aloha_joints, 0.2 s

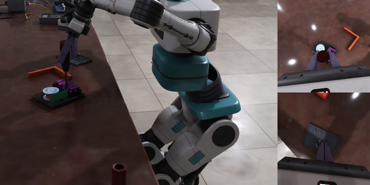R joints 75 62 -69 103 -96 100 -12, 448 -339 15, -1 -2 -100, 78 -62 1, 2. L joints 123 32 -106 105 -84 71 -123, 520 92 166, 41 -11 -90, -25 -97 0, 37. Torso joints 203. Base. Camera 589 1675 758, -20 -88 -42, -98 21 4
[2.145, 0.565, -1.850, 1.825, -1.458, 1.244, -2.151, 0.29, 1.303, 1.085, -1.212, 1.798, -1.671, 1.737, -0.213, 0.01, 0.203, 0.000, 0.000, 0.000]

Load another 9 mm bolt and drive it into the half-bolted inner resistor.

[2.146, 0.564, -1.848, 1.822, -1.454, 1.247, -2.153, 0.20, 1.300, 1.085, -1.215, 1.797, -1.676, 1.734, -0.212, 0.00, 0.203, 0.000, 0.000, 0.000]
